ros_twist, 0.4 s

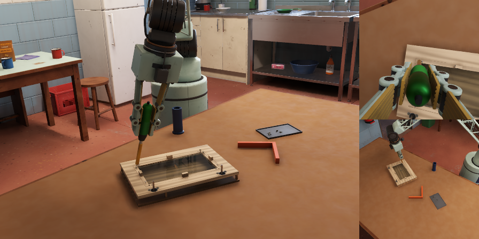R -346 -774 168, -23 18 -96, 97 8 -21, 31. Base. Camera -535 -1809 574, 26 90 -35, 95 -30 -5

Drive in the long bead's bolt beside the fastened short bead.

twist: {linear: {x: 0.005, y: -0.003, z: -0.004}, angular: {x: 0.00, y: 0.00, z: 0.00}}
gripper: {position: 0.020}
cmd_vel: {linear: {x: 0.000, y: 0.000}, angular: {z: 0.000}}
